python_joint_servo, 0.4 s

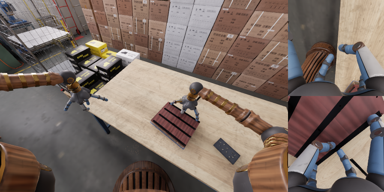R joints 70 63 -100 111 61 -91 85, 583 -340 65, -1 -1 -100, 74 -67 0, 13, tips 0 -16 179, 119 0 176, 0 17 179, -119 0 175. L joints 71 100 -114 114 89 -64 -121, 570 435 166, -1 1 -100, 95 31 0, 28, tips 0 24 179, 146 0 157, 0 -24 179, -146 0 157. Torso joints 356. Base. Head 0 50. Camera 113 0 835, 64 0 -77, 0 -100 0
right.servo_j([1.213, 1.095, -1.746, 1.934, 1.066, -1.593, 1.490])
right.gripper.move(0.013)
right.move_thumb(0.000, -0.016, 0.179)
right.move_index(0.119, 0.000, 0.176)
right.move_middle(0.000, 0.017, 0.179)
right.move_ring(-0.119, 0.000, 0.175)
left.servo_j([1.234, 1.749, -1.998, 1.994, 1.560, -1.113, -2.105])
left.gripper.move(0.028)
left.move_thumb(0.000, 0.024, 0.179)
left.move_index(0.146, 0.000, 0.157)
left.move_middle(0.000, -0.024, 0.179)
left.move_ring(-0.146, 0.000, 0.157)
torso.move(0.356)
base.move(0.000, 0.000, 0.000)
head.move(0.001, 0.874)

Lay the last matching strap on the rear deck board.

right.servo_j([1.212, 1.112, -1.714, 1.951, 1.094, -1.621, 1.493])
right.gripper.move(0.020)
right.move_thumb(0.000, -0.020, 0.179)
right.move_index(0.136, 0.000, 0.165)
right.move_middle(0.000, 0.020, 0.178)
right.move_ring(-0.136, 0.000, 0.166)
left.move_index(0.145, 0.000, 0.158)
left.move_ring(-0.145, 0.000, 0.158)
head.move(-0.002, 0.875)
